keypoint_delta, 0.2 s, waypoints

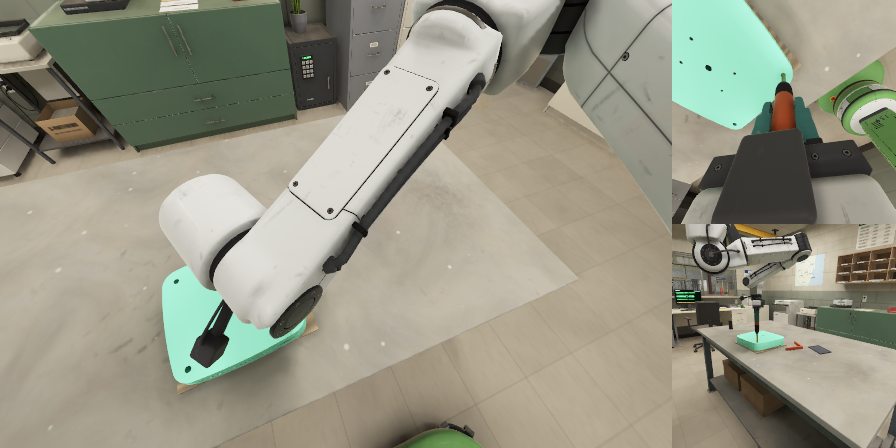R -96 391 106, 1 100 0, 99 -1 -17, 30. Base. Head -20 56. Camera 1369, 0 83 56, 100 0 0

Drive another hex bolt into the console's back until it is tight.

R499499501528501494471501503 B500500500
